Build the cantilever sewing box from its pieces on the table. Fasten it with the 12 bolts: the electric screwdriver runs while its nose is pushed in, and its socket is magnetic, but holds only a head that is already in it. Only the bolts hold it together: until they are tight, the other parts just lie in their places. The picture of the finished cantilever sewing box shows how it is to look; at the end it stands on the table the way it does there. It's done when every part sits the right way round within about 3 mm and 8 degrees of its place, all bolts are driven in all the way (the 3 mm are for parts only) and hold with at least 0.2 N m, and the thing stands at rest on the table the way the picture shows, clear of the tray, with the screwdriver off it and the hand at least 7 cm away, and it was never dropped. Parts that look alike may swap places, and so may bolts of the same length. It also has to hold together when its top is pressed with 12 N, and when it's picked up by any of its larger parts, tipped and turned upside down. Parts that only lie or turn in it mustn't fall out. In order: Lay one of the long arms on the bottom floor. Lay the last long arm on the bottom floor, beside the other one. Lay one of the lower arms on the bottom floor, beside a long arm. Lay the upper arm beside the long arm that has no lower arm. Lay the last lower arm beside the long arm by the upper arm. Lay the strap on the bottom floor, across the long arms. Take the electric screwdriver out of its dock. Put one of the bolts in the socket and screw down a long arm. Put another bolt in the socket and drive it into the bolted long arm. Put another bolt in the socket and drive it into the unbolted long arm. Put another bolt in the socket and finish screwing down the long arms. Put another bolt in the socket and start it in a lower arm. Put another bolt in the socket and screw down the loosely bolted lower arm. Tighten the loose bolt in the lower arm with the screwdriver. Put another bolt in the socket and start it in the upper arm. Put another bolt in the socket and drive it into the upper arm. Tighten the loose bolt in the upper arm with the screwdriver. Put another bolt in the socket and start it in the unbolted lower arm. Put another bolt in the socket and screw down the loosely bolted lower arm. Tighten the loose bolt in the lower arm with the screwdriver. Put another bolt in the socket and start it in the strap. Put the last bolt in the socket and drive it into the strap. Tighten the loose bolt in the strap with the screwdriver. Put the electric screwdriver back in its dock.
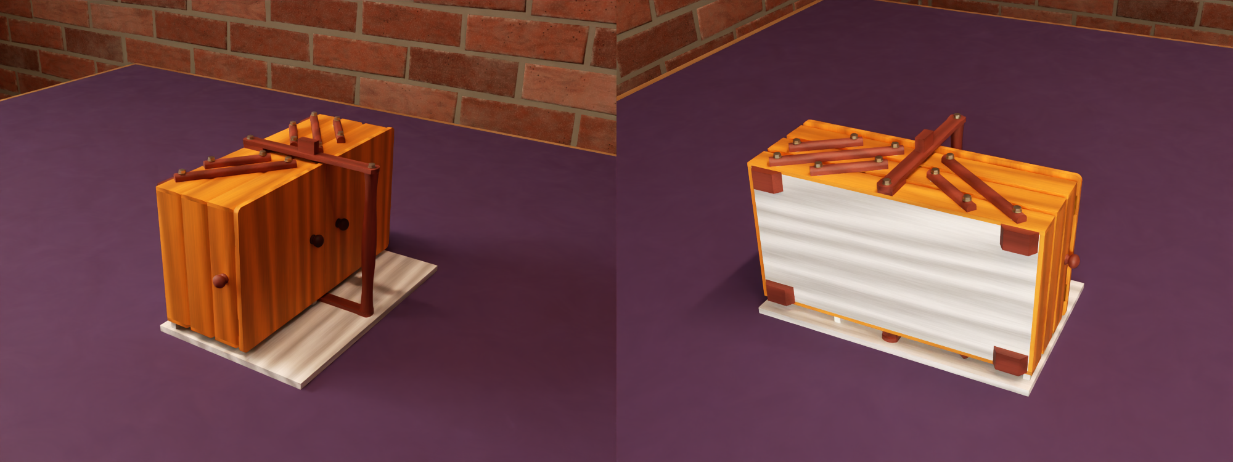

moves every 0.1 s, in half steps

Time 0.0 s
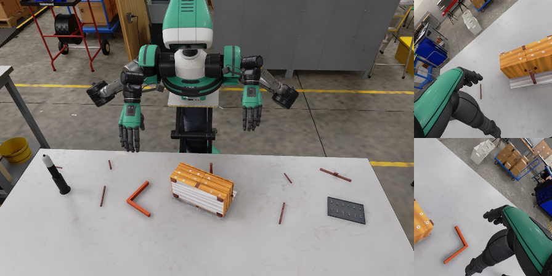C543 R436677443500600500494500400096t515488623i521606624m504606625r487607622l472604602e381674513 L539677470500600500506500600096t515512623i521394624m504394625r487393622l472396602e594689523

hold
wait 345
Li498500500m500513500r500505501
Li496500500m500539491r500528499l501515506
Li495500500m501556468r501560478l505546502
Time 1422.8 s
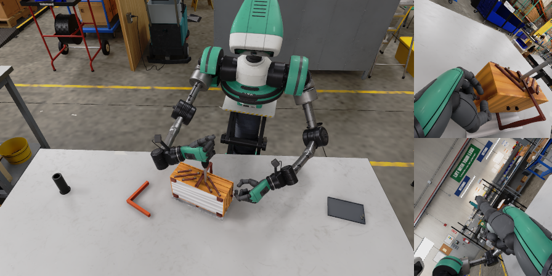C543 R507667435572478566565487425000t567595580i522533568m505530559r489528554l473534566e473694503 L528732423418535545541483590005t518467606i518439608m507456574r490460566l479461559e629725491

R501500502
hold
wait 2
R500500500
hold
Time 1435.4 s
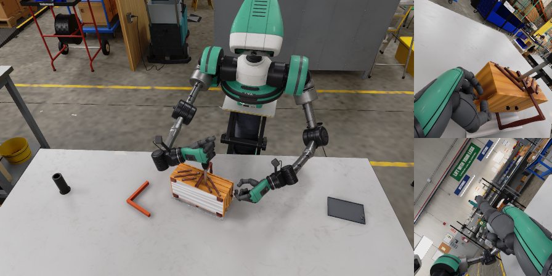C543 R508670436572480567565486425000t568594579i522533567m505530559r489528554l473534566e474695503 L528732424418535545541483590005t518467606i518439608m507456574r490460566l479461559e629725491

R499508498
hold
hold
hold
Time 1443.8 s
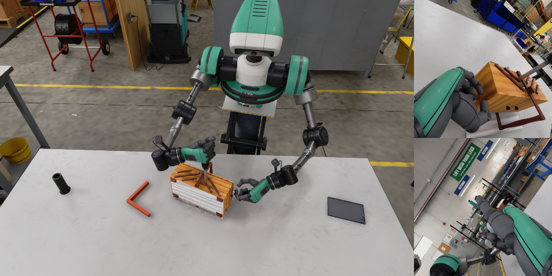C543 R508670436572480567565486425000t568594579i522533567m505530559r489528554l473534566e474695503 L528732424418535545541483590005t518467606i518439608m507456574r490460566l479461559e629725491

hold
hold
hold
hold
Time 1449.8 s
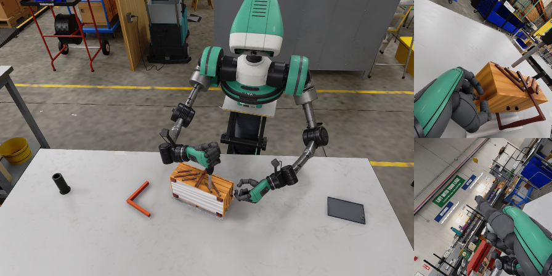C543 R515665421591478535533486407000t568594579i522533567m505530559r489528554l473534566e472703508 L528732424418535545541483590005t518467606i518439608m507456574r490460566l479461559e629725491

hold
R500498500500502500500
R501498502
hold
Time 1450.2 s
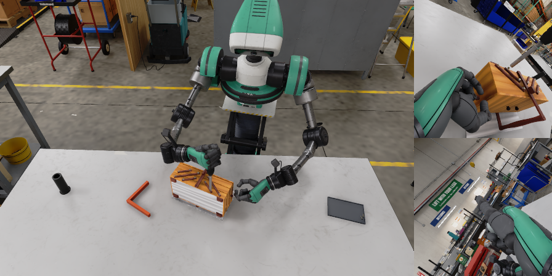C543 R515665420592478532529486405000t568594579i522533567m505530559r489528554l473534566e472704509 L528732424418535545541483590005t518467606i518439608m507456574r490460566l479461559e629725491

hold
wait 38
R501500502
R501504502
R501504502
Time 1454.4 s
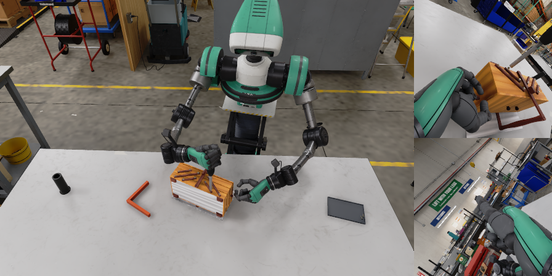C543 R515666420592478532529486405000t568594579i522533567m505530559r489528554l473534566e472704509 L528732423418535545541483590005t518467606i518439608m507456574r490460566l479461559e629725491

R500504500
R500502500
R500502500
R501502502
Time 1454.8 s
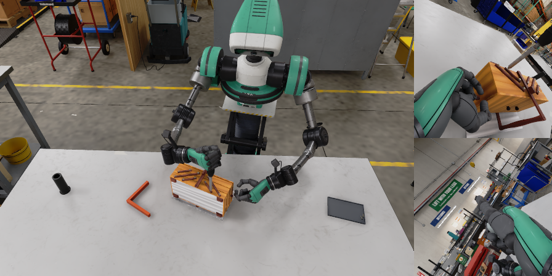C543 R515667420592478532529486405000t568594579i522533567m505530559r489528554l473534566e472704509 L528732423418535545541483590005t518467606i518439608m507456574r490460566l479461559e629725491

R501502502
hold
hold
hold
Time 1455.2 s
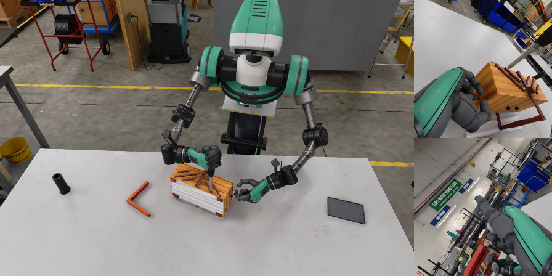C543 R516667420592478532529486405000t568594579i522533567m505530559r489528554l473534566e472704509 L528732424418535545541483590005t518467606i518439608m507456574r490460566l479461559e629725491

hold
hold
hold
hold
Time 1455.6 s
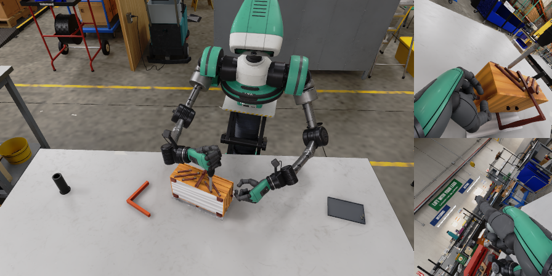C543 R516667420592479532529486405000t568594579i522533567m505530559r489528554l473534566e472704509 L528732424418535545541483590005t518467606i518439608m507456574r490460566l479461559e629725491

hold
hold
hold
hold
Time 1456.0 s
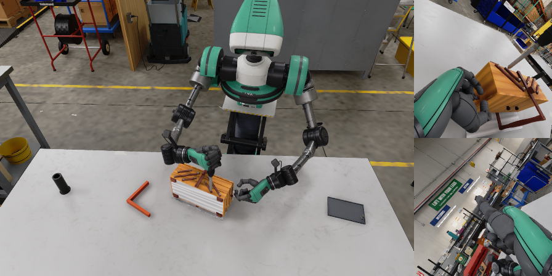C543 R516667420592479532529486405000t568594579i522533567m505530559r489528554l473534566e472704509 L528732424418535545541483590005t518467606i518439608m507456574r490460566l479461559e629725491

hold
hold
hold
hold
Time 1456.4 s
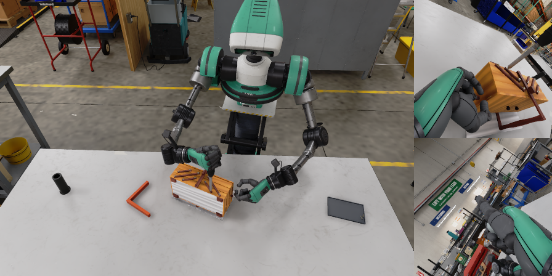C543 R516667420592479532529486405000t568594579i522533567m505530559r489528554l473534566e472704509 L528732424418535545541483590005t518467606i518439608m507456574r490460566l479461559e629725491

hold
hold
hold
hold
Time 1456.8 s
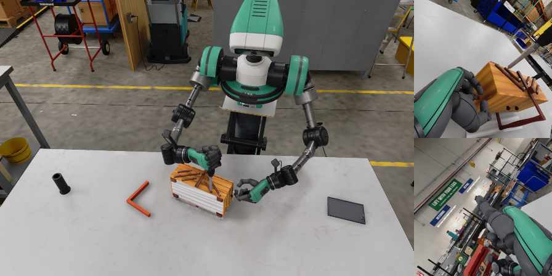C543 R516667420592479532529486405000t568594579i522533567m505530559r489528554l473534566e472704509 L528732424418535545541483590005t518467606i518439608m507456574r490460566l479461559e629725491

hold
hold
hold
hold
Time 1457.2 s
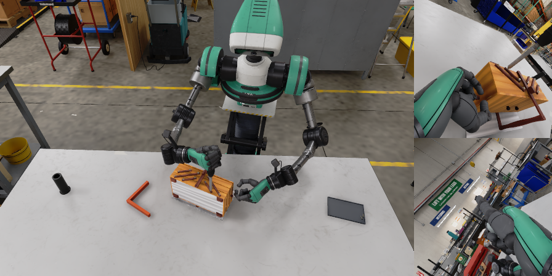C543 R516667420592479532529486405000t568594579i522533567m505530559r489528554l473534566e472704509 L528732424418535545541483590005t518467606i518439608m507456574r490460566l479461559e629725491

hold
hold
hold
hold
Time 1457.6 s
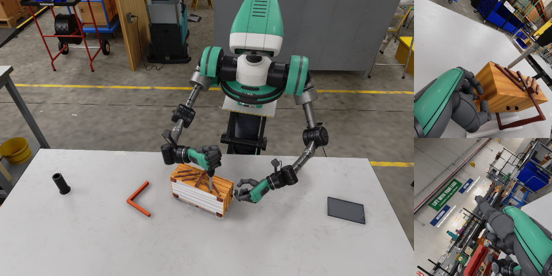C543 R516667420592479532529486405000t568594579i522533567m505530559r489528554l473534566e472704509 L528732424418535545541483590005t518467606i518439608m507456574r490460566l479461559e629725491

hold
hold
hold
hold
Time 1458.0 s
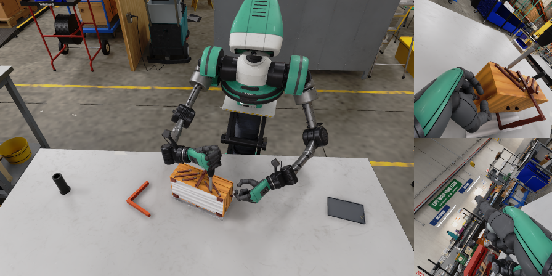C543 R516667420592479532529486405000t568594579i522533567m505530559r489528554l473534566e472704509 L528732424418535545541483590005t518467606i518439608m507456574r490460566l479461559e629725491

hold
hold
hold
hold
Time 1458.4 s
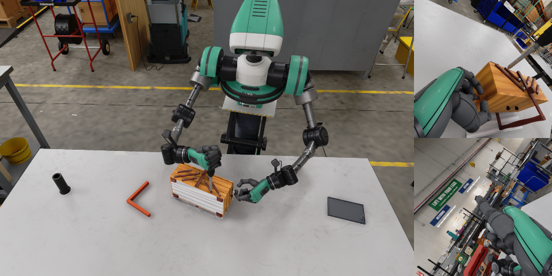C543 R516667420592479532529486405000t568594579i522533567m505530559r489528554l473534566e472704509 L528732424418535545541483590005t518467606i518439608m507456574r490460566l479461559e629725491

hold
hold
hold
hold
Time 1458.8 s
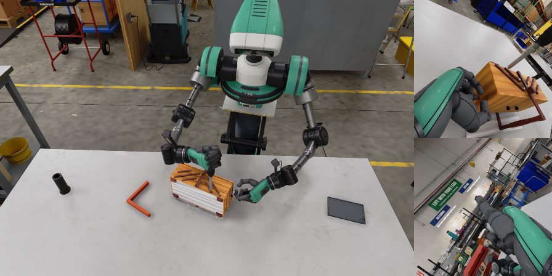C543 R516667420592479532529486405000t568594579i522533567m505530559r489528554l473534566e472704509 L528732424418535545541483590005t518467606i518439608m507456574r490460566l479461559e629725491

hold
hold
hold
hold
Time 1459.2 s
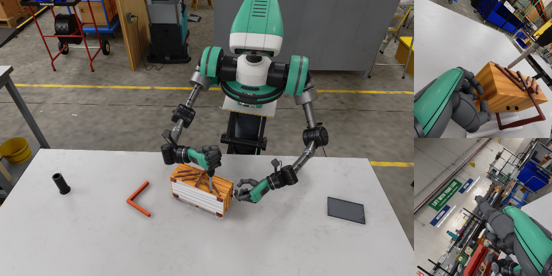C543 R516667420592479532529486405000t568594579i522533567m505530559r489528554l473534566e472704509 L528732424418535545541483590005t518467606i518439608m507456574r490460566l479461559e629725491

R498502501
R498506501
R500510500
R500512500
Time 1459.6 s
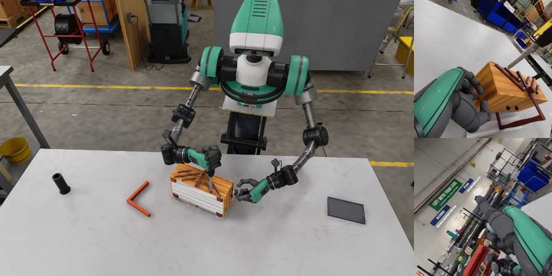C543 R516668420592479532530486406000t568594579i522533567m505530559r489528554l473534566e472704509 L528732424418535545541483590005t518467606i518439608m507456574r490460566l479461559e629725491

R500512500
hold
hold
R501506497
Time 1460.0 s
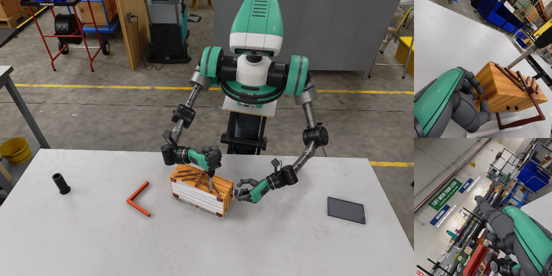C543 R516668420592479532530486406000t568594579i522533567m505530559r489528554l473534566e472705509 L528732424418535545541483590005t518467606i518439608m507456574r490460566l479461559e629725491

R501508497
hold
hold
hold
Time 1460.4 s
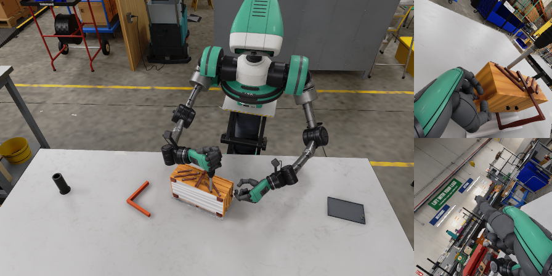C543 R516669420592479532530486406000t568594579i522533567m505530559r489528554l473534566e472705509 L528732424418535545541483590005t518467606i518439608m507456574r490460566l479461559e629725491

hold
R497508499
hold
hold
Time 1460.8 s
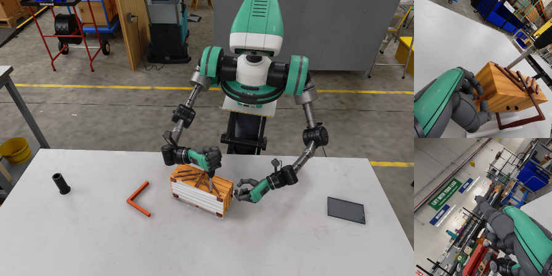C543 R516669420592479532530486406000t568594579i522533567m505530559r489528554l473534566e472705509 L528732424418535545541483590005t518467606i518439608m507456574r490460566l479461559e629725491

hold
hold
hold
hold
